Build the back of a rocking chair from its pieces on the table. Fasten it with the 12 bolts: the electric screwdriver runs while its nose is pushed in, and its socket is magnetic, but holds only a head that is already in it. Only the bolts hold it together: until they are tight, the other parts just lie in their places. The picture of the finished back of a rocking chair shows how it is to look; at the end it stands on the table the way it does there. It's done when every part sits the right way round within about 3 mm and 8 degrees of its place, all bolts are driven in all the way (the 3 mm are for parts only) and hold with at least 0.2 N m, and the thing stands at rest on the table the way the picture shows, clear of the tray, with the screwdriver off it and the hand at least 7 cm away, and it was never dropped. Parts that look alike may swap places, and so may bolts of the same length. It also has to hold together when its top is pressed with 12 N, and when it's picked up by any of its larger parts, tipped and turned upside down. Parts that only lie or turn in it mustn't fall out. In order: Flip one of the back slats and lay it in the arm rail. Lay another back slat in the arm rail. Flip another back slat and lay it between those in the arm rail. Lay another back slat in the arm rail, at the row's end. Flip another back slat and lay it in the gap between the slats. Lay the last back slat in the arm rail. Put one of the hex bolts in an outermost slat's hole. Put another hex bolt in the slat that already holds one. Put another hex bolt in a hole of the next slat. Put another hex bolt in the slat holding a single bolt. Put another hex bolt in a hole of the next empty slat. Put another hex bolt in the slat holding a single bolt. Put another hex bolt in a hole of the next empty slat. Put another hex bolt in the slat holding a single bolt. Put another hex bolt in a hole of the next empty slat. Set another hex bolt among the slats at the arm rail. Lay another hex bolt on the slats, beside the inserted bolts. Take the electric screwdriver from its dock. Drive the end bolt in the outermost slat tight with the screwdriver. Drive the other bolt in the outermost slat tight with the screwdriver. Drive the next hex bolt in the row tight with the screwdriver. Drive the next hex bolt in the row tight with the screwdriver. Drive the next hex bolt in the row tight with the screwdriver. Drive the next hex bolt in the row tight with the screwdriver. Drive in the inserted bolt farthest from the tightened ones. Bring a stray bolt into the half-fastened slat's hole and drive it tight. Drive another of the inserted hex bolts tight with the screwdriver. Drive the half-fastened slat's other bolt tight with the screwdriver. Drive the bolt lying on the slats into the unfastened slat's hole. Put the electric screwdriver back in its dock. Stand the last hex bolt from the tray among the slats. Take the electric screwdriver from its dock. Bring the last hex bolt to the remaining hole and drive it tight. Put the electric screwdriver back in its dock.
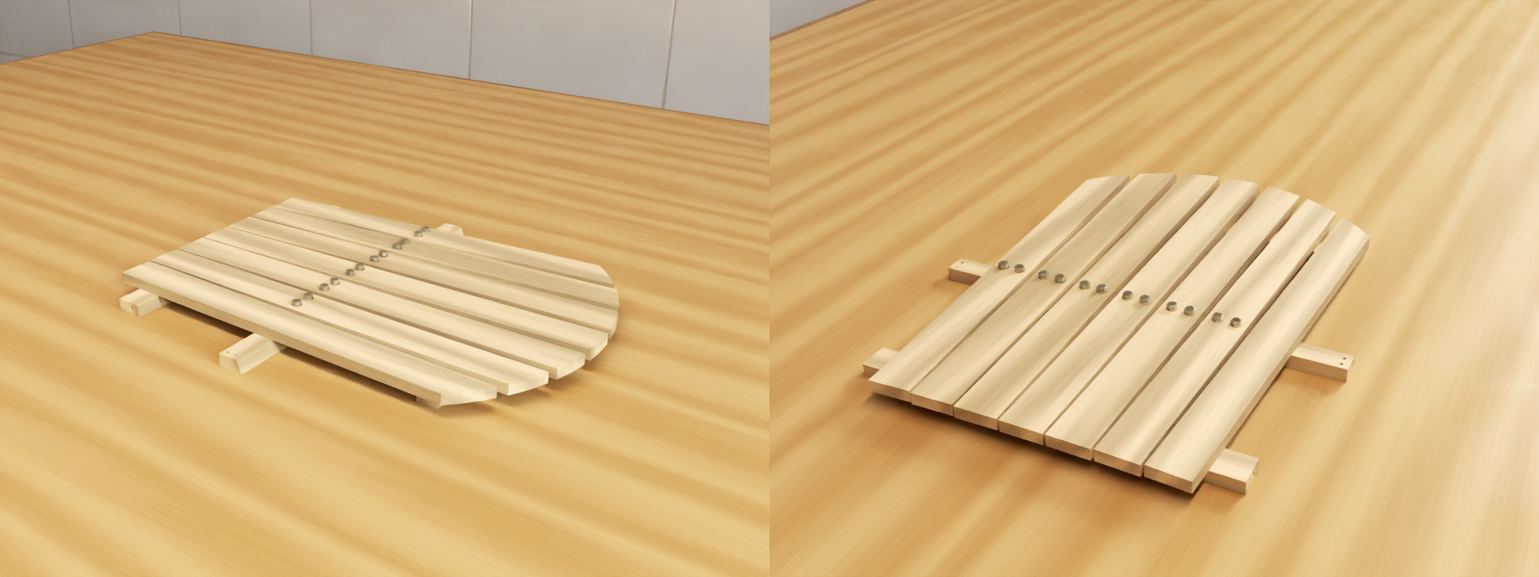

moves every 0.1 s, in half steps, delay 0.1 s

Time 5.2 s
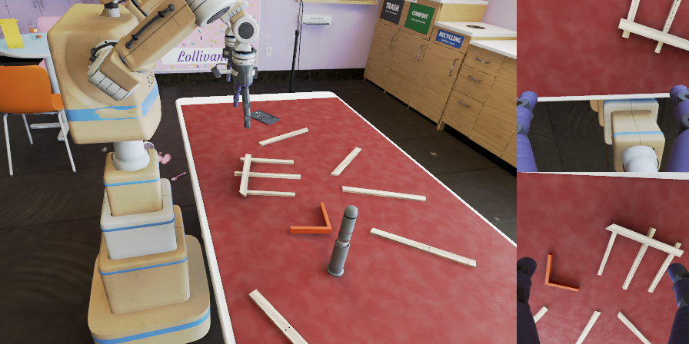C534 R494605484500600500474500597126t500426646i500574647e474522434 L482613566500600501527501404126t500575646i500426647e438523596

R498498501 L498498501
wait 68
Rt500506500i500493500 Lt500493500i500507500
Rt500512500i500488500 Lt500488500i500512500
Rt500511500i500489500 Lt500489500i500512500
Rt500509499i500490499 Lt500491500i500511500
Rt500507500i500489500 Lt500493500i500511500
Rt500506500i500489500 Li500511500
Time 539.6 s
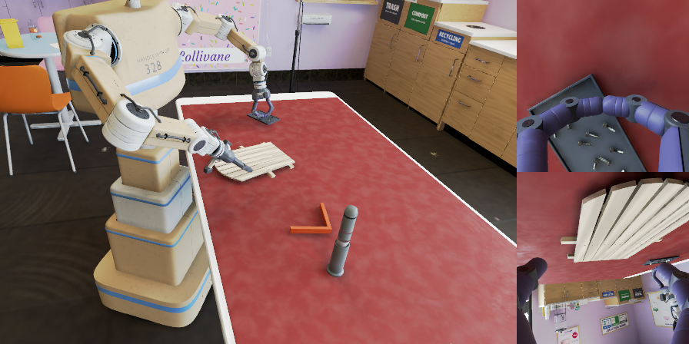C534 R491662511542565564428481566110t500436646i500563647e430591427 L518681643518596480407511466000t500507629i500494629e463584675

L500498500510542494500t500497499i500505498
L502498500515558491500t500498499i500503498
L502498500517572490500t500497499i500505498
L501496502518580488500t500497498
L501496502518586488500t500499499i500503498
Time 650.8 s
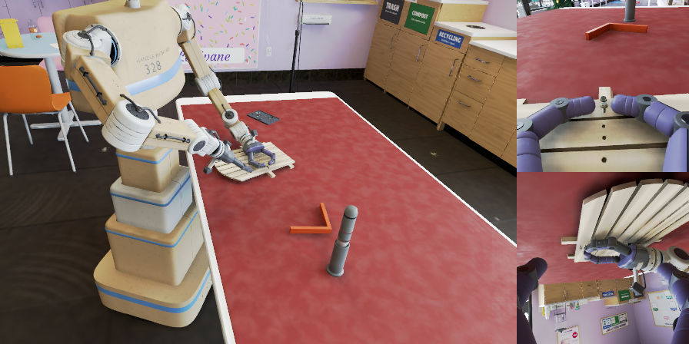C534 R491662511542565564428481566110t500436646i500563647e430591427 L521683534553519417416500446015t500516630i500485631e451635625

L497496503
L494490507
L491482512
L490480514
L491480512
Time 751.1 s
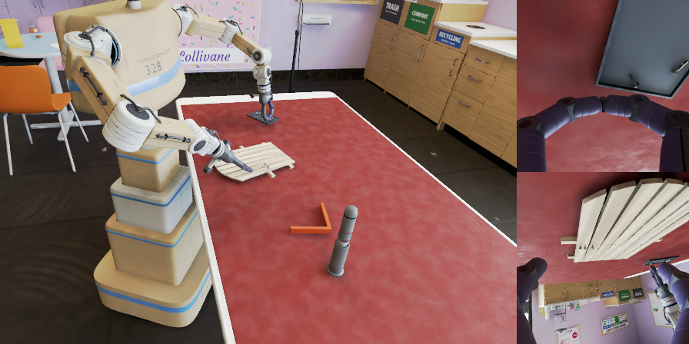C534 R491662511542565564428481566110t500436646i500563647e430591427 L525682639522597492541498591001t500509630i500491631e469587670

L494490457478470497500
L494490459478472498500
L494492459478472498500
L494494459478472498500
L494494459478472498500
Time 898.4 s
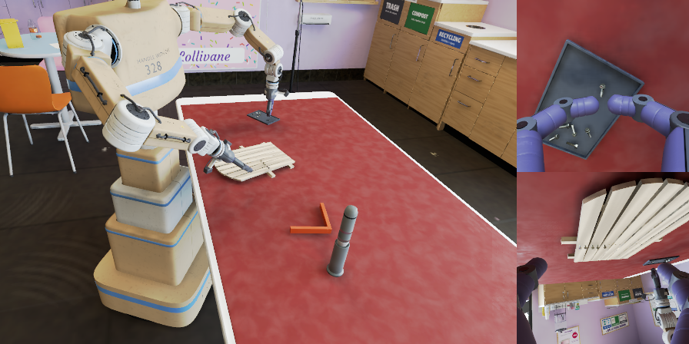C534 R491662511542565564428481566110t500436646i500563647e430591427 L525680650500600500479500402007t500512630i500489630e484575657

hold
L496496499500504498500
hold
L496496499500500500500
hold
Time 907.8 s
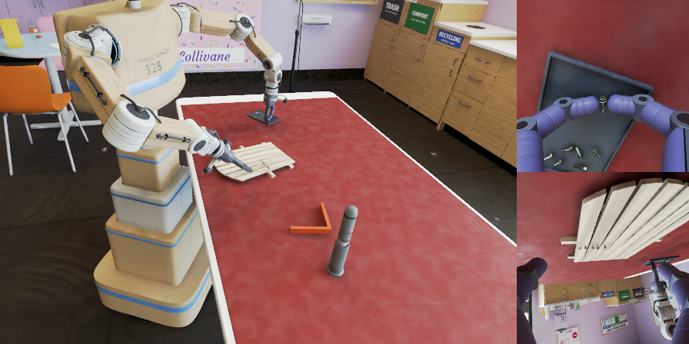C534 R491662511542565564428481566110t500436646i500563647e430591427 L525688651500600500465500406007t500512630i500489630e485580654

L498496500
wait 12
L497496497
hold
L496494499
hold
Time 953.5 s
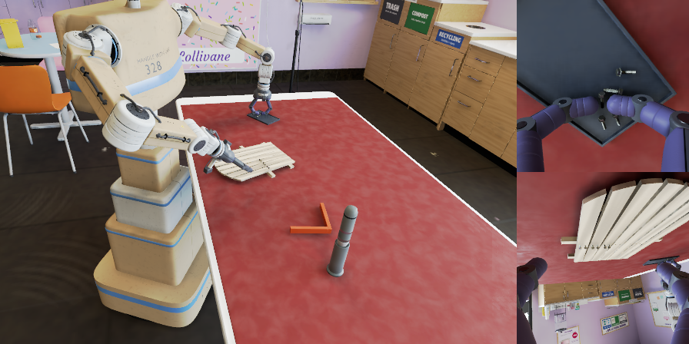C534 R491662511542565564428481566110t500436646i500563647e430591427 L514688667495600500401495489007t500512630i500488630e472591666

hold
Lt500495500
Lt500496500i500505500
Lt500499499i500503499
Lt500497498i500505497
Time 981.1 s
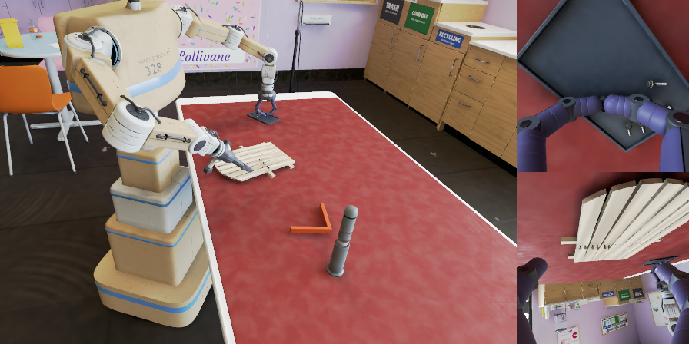C534 R491662511542565564428481566110t500436646i500563647e430591426 L521688665500600501401500488001t500509630i500492631e475591664

L496478499
hold
hold
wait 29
L497494497
L496494493498500500500
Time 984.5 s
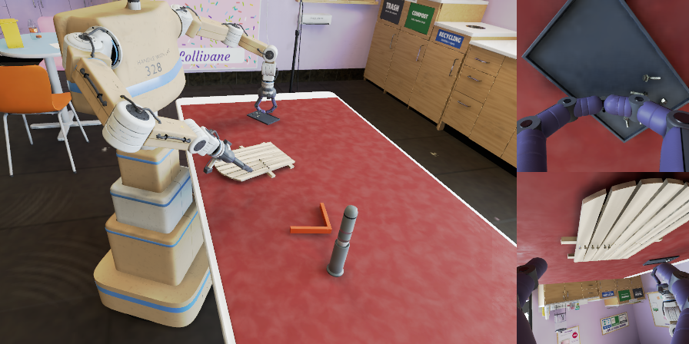C534 R491662511542565564428481566110t500436646i500563647e430591426 L521685665500600500401500488001t500509630i500492631e474590665

L495496488497498497500
L494496482495498497500
L494494476491498496500
L495492470489496493500
L494492466489496493500
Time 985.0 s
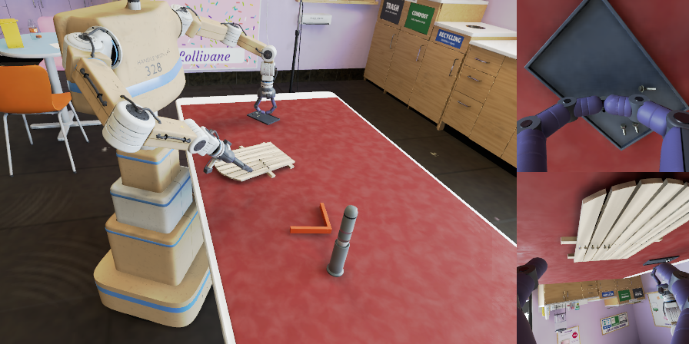C534 R491662511542565564428481566110t500436646i500563647e430591426 L521684661502600496401502487001t500509630i500492631e472589667

L495492464489496493500
L494494466489496495500
L494492466489498493500
L494492466489498493500
L494492466489496493500
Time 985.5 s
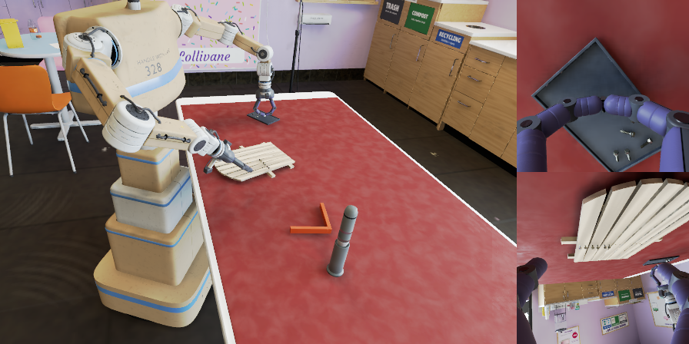C534 R491662511542565564428481566110t500436646i500563647e430591426 L520683653508599488402506483001t500509630i500492631e468589671

L494492467489496495500
L494492467489496495500
L494492466487496495500
L494494467487496495500
L494494467489496493500
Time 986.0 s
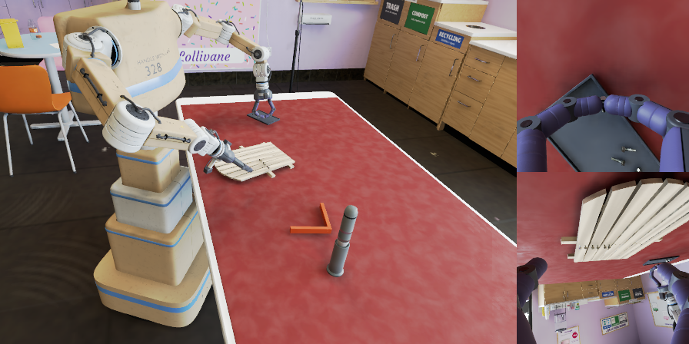C534 R491662511542565564428481566110t500436646i500563647e430591426 L519682643514597478403509479001t500509630i500492631e464589674

L494494466489498493500
L496492466489498495500
L496492468489496495500
L494492467489496495500
L492494467487496493500
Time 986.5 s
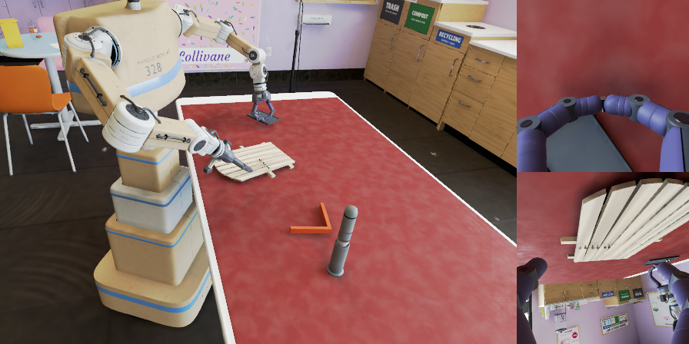C534 R491662511542565564428481566110t500436646i500563647e430591426 L519681635519594470404511475001t500509630i500492631e462589675

L494494466487496493500
L495494464489498495500
L495494464489498495500
L494494466489496495500
L494492467487496495500
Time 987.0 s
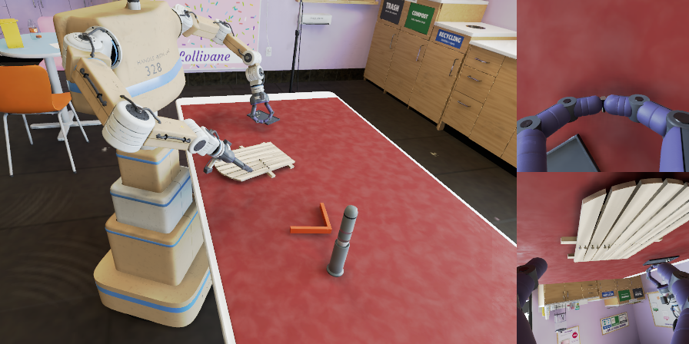C534 R491662511542565564428481566110t500436646i500563647e430591426 L518680625525588461405514470001t500509630i500492631e459590676

L494492466487496495500
L494494466489498495500e500502498
L497494464489498495500
L496492466489498495500
L494494467489496495500
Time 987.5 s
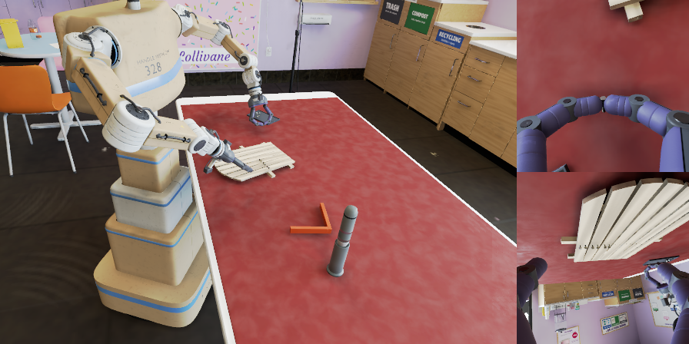C534 R491662511542565564428481566110t500436646i500563647e430591426 L518679616530583452407514466001t500509630i500492631e458591676

L494494467487496495500
L494494467487496495500
L492494465489498495500
L492494465489498495500
L492494465489498495500
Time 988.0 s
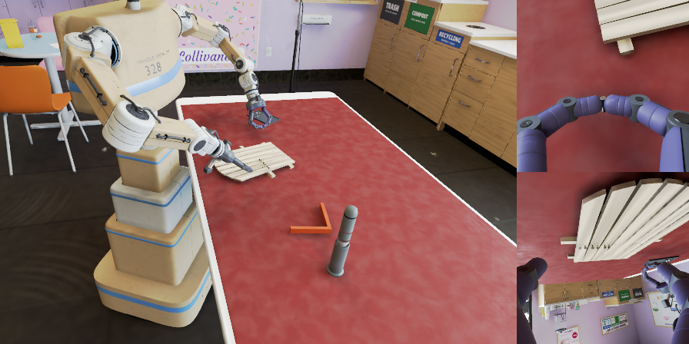C534 R491662511542565564428481566110t500436646i500563647e430591426 L517678608534576445409514462001t500509630i500492631e457594676

L492494465489496495500
L494494466489496495500
L496496466487498495500
L496496466487498495500
L494494467489498495500
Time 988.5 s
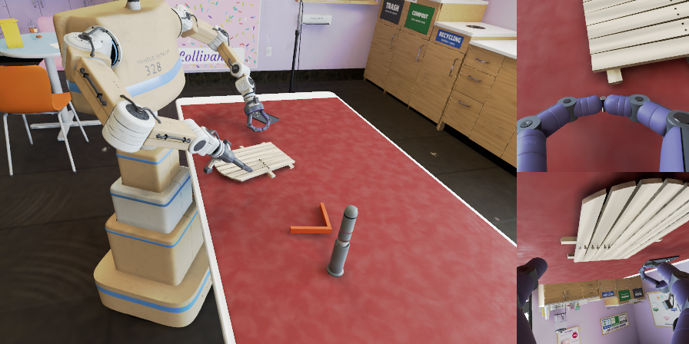C534 R491662511542565564428481566110t500436646i500563647e430591426 L516678597539568438410513458001t500509630i500492631e456598675

L494494467489498495500
L494494467487498495500
L494494467487496495500
L494494467488496497500
L494494467488498497500
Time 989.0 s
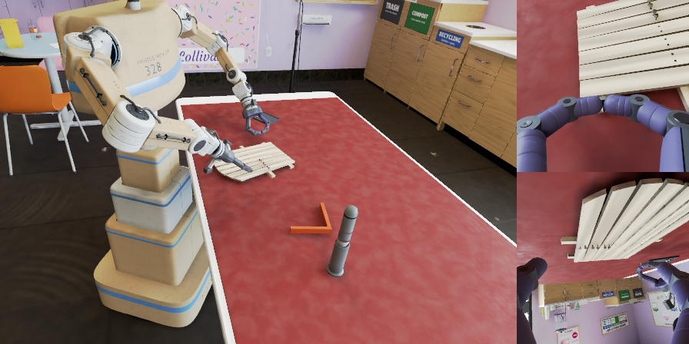C534 R491662511542565564428481566110t500436646i500563647e430591426 L515677589543559432412512454001t500509630i500492631e455603672

L494496467488498497500
L494494467489498495500
L494492466487498495500e504520484
L494494466487498495500
L495494464488498497500
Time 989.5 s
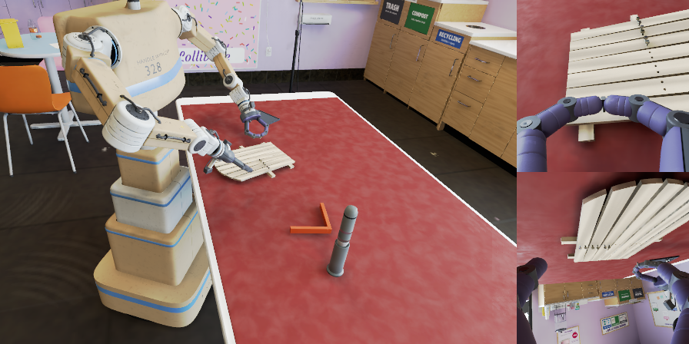C534 R491662511542565564428481566110t500436646i500563647e430591426 L514676581546551427413510452001t500509630i500492631e455608669

L494494466488498497500
L494494466489498495500
L494494466487498495500
L496494468486498497500
L496494468488498497500
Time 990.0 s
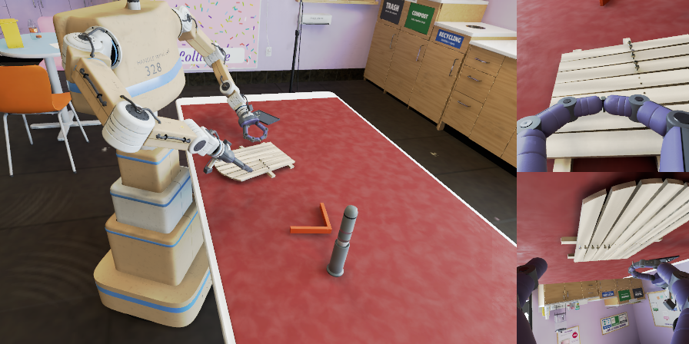C534 R491662511542565564428481566110t500436646i500563647e430591426 L513675570549540423414507449001t500509630i500492631e454615664

L496494466488498497500
L494494466488500497500
L494494467489500495500
L496496466489498495500
L496496466486498497500
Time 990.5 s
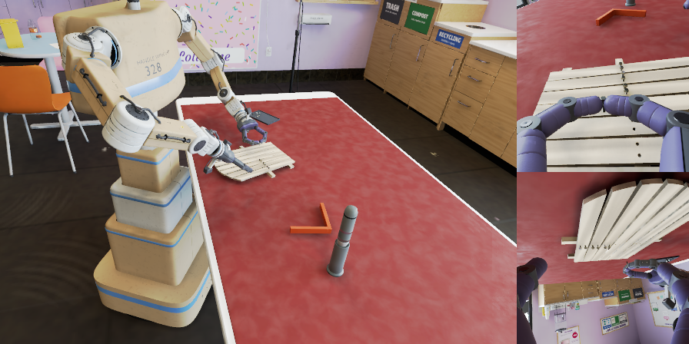C534 R491662511542565564428481566110t500436646i500563647e430591426 L512674561551530419415504448001t500509630i500492631e452621658

L496496468486498497500
L493498469488500497500
L495500472490500498500
L495506478492500498500i500508495
L496512484
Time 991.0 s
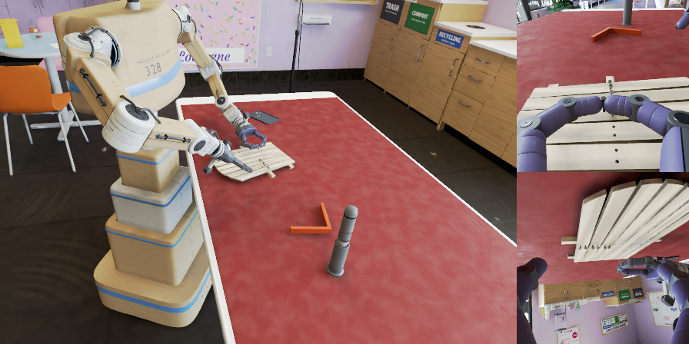C534 R491662511542565564428481566110t500436646i500563647e430591426 L512673553552519417415500447001t500509630i500492631e451627651

L496518491
L497522497
L496522499
L498516500
L498510500
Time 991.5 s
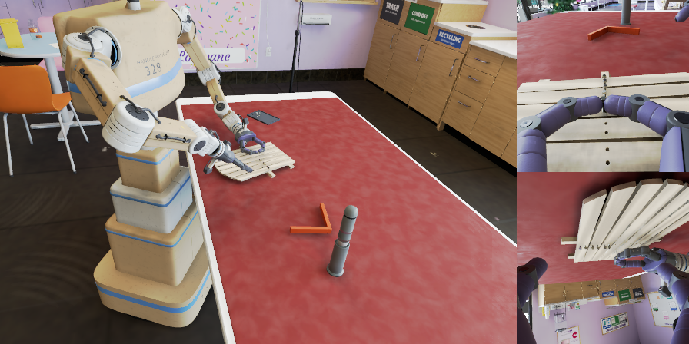C534 R491662511542565564428481566110t500436646i500563647e430591426 L511679550552518416415500447001t500509630i500492631e450630646

hold
L500500502
hold
hold
L498498500
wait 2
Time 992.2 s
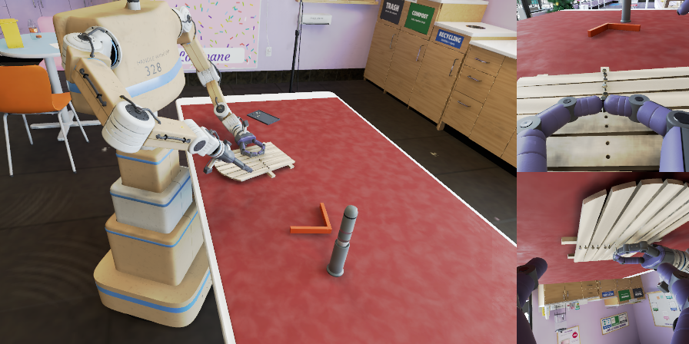C534 R491662511542565564428481566110t500436646i500563647e430591426 L511681550552518417415500447001t500509630i500492631e449631645

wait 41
L498502501
L496506501
L496504499
hold
hold
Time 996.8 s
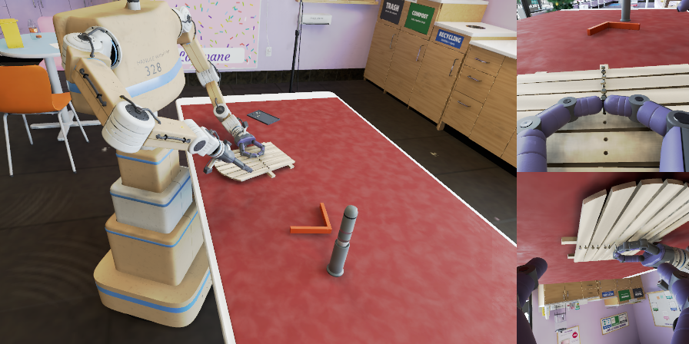C534 R491662511542565564428481566110t500436646i500563647e430591426 L511682550552518416415500447001t500509630i500492631e449632644

hold
hold
hold
Lt500496498
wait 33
L498500501
hold
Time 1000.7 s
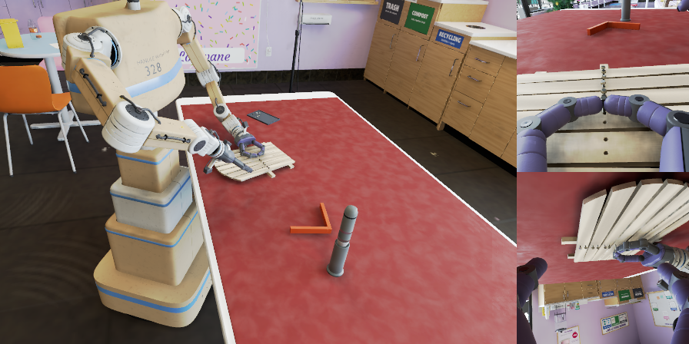C534 R491662511542565564428481566110t500436646i500563647e430591426 L511682550552518417415500447001t500509630i500492631e449632644

hold
L500498500
hold
hold
Lt500495497i500507496
hold
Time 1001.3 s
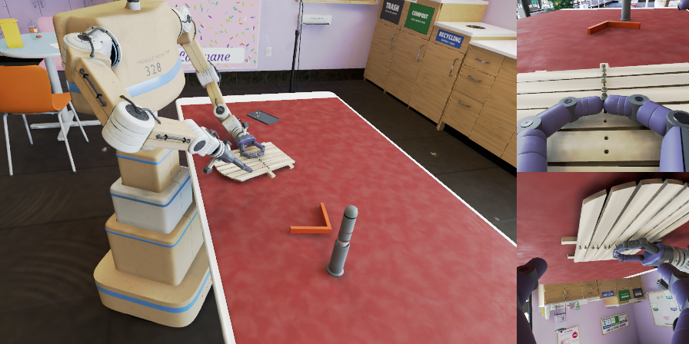C534 R491662511542565564428481566110t500436646i500563647e430591426 L511683550552518417415500447000t500509630i500493631e449632644

hold
hold
hold
hold
hold
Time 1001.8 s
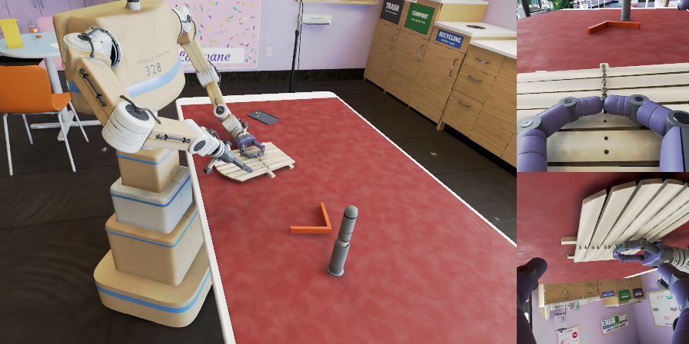C534 R491662511542565564428481566110t500436646i500563647e430591426 L511683550552518417415500447000t500509630i500493631e449632644

hold
hold
hold
hold
L496496499
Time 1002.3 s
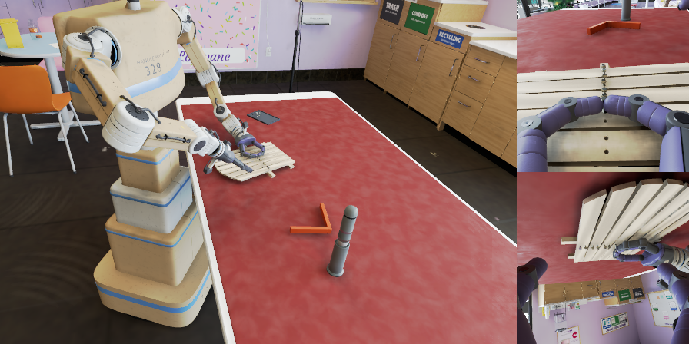C534 R491662511542565564428481566110t500436646i500563647e430591426 L511683550552518417415500447000t500509630i500493631e449632644

hold
hold
hold
hold
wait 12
L498494501
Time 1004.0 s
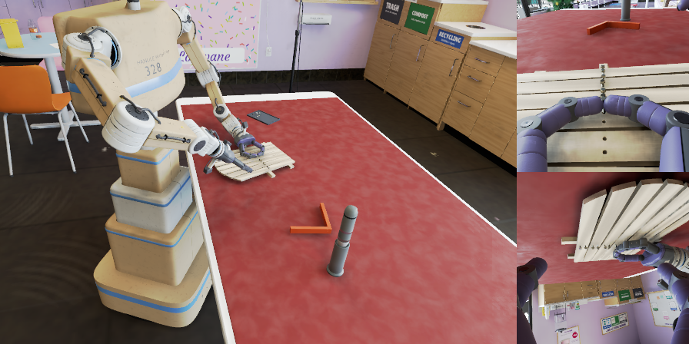C534 R491662511542565564428481566110t500436646i500563647e430591426 L511682550552518417415500447000t500509630i500493631e449632644

L500492502i500506497
L500492502
L500492500498500500500
L500494500
L502494500
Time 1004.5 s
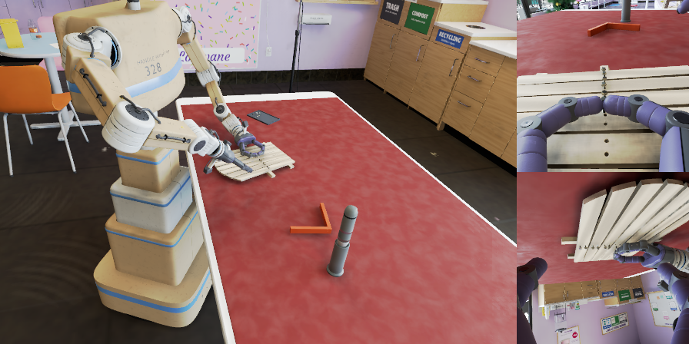C534 R491662511542565564428481566110t500436646i500563647e430591426 L511681550552518416415500447000t500509630i500493631e449631644

hold
hold
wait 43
L498500500
L496506499
L496506499
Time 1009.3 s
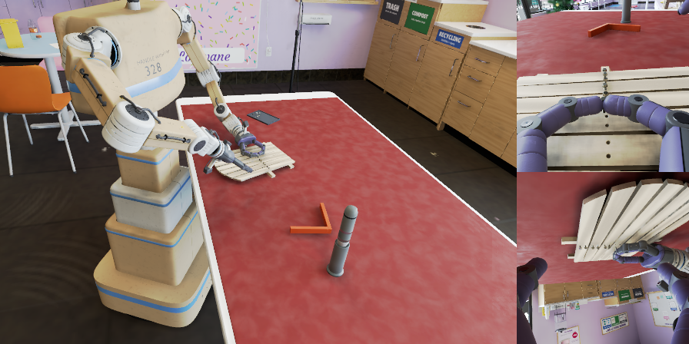C534 R491662511542565564428481566110t500436646i500563647e430591426 L511681550552517416415499447000t500509630i500493631e449631644

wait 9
Li500507496
hold
hold
hold
hold
hold
L496498499
hold
hold
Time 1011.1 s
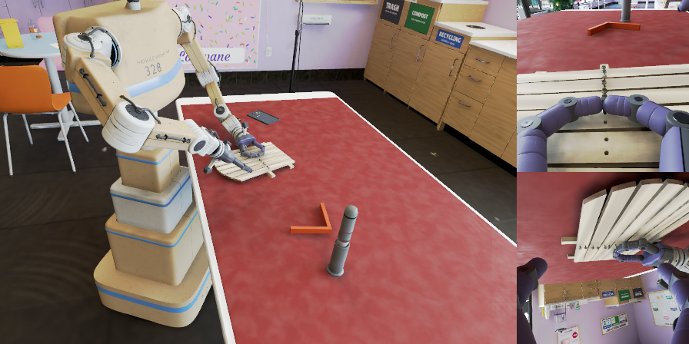C534 R491662511542565564428481566110t500436646i500563647e430591426 L511682550552517416415499447000t500509630i500493631e449632643

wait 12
L498498501
L498500501
hold
hold
hold
hold
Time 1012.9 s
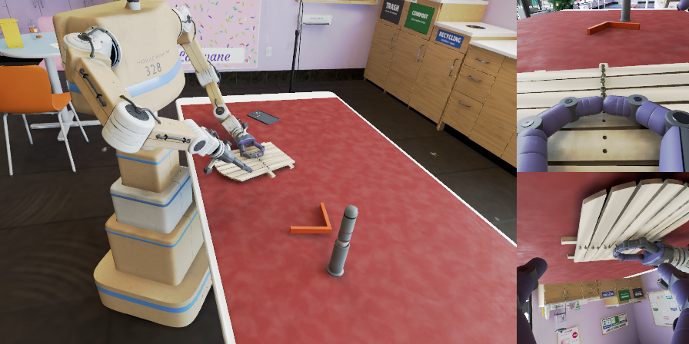C534 R491662511542565564428481566110t500436646i500563647e430591426 L511683550552517416415499447000t500508630i500494630e449632643

Lt500496498
hold
hold
Li500505497
Lt500498499i500502499
